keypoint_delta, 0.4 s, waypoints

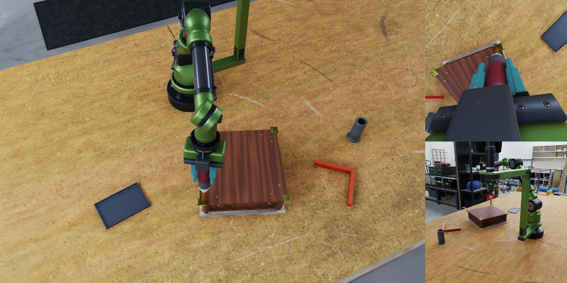R -14 860 504, -3 99 -11, -99 -1 13, 33. Camera 1097, 1 81 58, 100 -1 0

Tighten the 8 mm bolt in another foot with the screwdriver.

R499505500491500501512500499
